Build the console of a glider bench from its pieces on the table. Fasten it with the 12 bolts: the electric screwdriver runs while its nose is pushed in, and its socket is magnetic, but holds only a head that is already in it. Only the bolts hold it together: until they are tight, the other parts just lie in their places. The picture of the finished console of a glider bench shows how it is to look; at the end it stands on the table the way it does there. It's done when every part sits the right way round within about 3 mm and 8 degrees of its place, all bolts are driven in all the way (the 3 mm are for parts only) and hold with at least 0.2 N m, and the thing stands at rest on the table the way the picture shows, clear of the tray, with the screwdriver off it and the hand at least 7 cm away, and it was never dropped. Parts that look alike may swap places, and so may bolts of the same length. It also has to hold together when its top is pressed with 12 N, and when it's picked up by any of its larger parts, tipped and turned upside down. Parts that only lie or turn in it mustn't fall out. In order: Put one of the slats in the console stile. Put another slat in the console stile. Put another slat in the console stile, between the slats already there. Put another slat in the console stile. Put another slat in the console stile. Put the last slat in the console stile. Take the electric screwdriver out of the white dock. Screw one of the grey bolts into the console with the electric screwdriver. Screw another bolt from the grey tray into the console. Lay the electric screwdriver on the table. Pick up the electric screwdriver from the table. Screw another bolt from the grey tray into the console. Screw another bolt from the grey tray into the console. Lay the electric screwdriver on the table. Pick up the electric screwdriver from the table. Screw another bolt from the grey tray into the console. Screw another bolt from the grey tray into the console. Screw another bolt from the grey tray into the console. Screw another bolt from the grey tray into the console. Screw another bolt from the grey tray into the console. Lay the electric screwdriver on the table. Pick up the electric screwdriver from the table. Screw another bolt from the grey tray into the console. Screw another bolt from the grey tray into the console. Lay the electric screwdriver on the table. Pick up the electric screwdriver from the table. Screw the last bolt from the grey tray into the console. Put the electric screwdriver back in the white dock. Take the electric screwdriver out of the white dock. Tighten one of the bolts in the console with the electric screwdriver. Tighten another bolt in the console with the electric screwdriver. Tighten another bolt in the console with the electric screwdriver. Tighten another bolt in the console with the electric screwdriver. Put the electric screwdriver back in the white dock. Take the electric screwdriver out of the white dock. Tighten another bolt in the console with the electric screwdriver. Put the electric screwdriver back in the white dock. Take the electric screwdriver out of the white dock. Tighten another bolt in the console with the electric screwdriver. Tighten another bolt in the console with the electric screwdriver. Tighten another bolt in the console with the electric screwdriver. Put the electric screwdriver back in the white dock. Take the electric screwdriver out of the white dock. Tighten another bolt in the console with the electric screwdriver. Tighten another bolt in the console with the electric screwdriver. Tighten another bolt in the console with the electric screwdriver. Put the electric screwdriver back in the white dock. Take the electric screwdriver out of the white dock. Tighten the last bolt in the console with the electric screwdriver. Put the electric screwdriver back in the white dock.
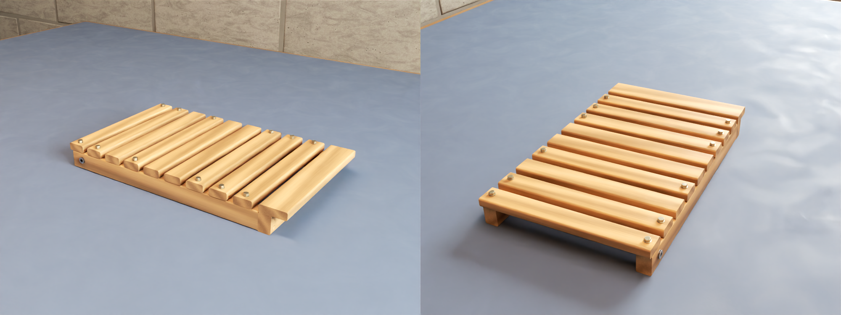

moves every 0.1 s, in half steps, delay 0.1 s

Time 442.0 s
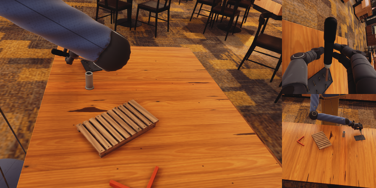C536 R409658556448564557498433574023t500476676i515521678m485521678e485573407

hold
hold
hold
hold
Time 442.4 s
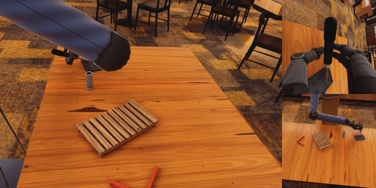C536 R410658555448564557498433574023t500476676i515521678m485521678e485573406

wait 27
R499496503500502500500
R503494512500510500500
R509494520502514499500
R514502518502510499500
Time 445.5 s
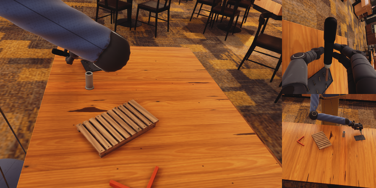C536 R410658557450563559502433574023t500476676i515521678m485521678e484575406

R516506513e500498504
R509504505
hold
R497498499
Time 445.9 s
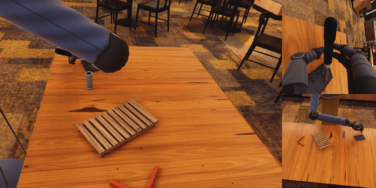C536 R413659559452563561504432573023t500476676i515521678m485521678e484575406

hold
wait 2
R500498500
R503498503
R505498502
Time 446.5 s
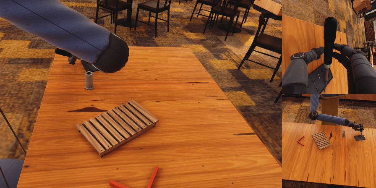C536 R414660559452563561504432573023t500476676i515521678m485521678e484575406

R505496502
R503498503
R503502501
hold
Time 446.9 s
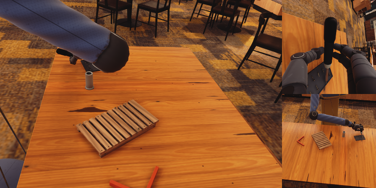C536 R415660560452563561504432573023t500476676i515521678m485521678e484575406

R499500498
R499498498
R501498497
R499496498
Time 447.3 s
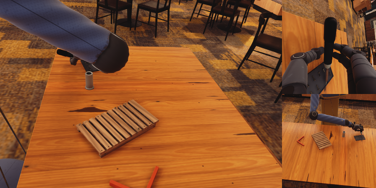C536 R415661560452563561504432573023t500476676i515521678m485521678e484575406

hold
hold
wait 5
R500496500
hold
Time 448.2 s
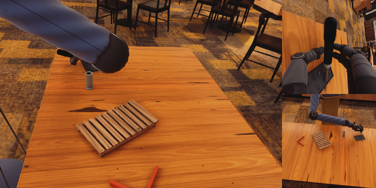C536 R416660559452563561504432573023t500476676i515521678m485521678e484575406

R501496502
hold
hold
R497498499
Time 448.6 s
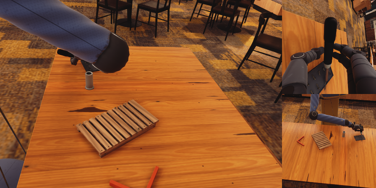C536 R416660560452563561504432573023t500476676i515521678m485521678e484575406

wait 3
R496496500
R490494498
R483492496493498499500
R482492499482494494500
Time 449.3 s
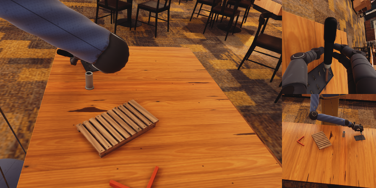C536 R415660559452564560504433574023t500476676i515521678m485521678e484574407

R484492503475490491500
R484492503472488490500e510446585
R485492500472488490500
R487490499472488490500
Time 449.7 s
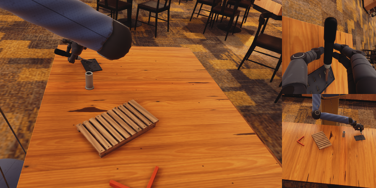C536 R412660559452574547496444583023t500476676i515521678m485521678e485567418

R487490501472488490500
R488490503472488490500
R491492504471488488500
R493492505471486488500e472446603
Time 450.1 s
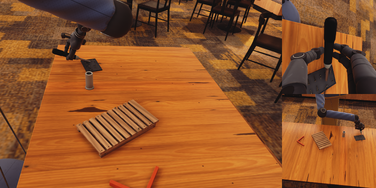C536 R409659558455586525484465592023t500476676i515521678m485521678e483555441

R495492504477490492500
R496494502488496497500
hold
hold
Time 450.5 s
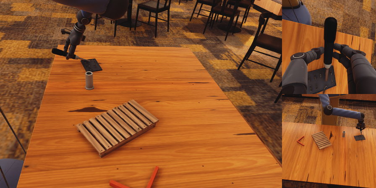C536 R409658558457590511478478595023t500476676i515521678m485521678e480550451

hold
hold
hold
hold
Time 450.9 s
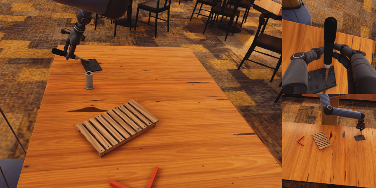C536 R409658558457590511477478595023t500476676i515521678m485521678e480550451

R498496501
hold
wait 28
R504496500499496498500
R518494501499488498500
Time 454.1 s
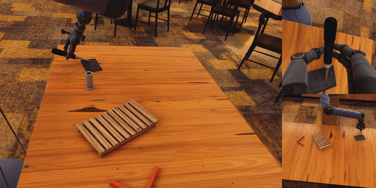C536 R409658558457590510477478595023t500476676i515521678m485521678e480549452

R528494505499482498500
R534496507500482500500
R529500507500488500500
R521504508
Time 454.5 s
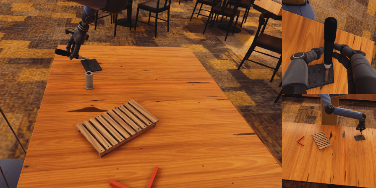C536 R415658559457590506467478592023t500476676i515521678m485521678e479546455

R510502509
hold
hold
hold
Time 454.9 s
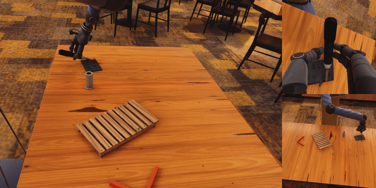C536 R418659560457590505465478591023t500476676i515521678m485521678e478545457

hold
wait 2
R499500498
R500502496
R499502494
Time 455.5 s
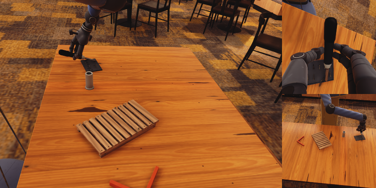C536 R418660560457590505465478591023t500476676i515521678m485521678e478545456

R499500492e502496499
R498498490
R496496491
R496496491
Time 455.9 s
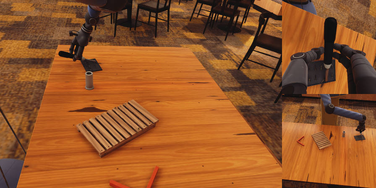C536 R418660558457590505465478591023t500476676i515521678m485521678e479545455

R498496490
R497496488
R498496490
R496492491
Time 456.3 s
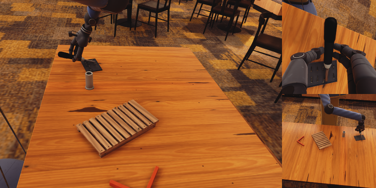C536 R418660556457590505465478591023t500476676i515521678m485521678e481545452

R487486490
R477484486503500501500
R474484479506504504500
R474488474511506506500
